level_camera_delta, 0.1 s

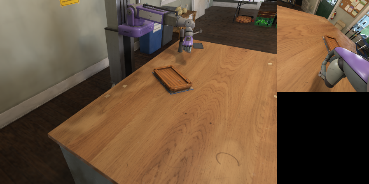R 398 600 1372, 10 99 -2, -33 1 -94, 0, tips 18 43 103, 20 54 103, 7 32 70, -8 29 64, -17 31 57. Base. Camera 698, -1 58 82, 100 2 0

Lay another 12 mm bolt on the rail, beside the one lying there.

R476503452499503501500t501503498i501496498m500500500r500500499l501500501 B500500500
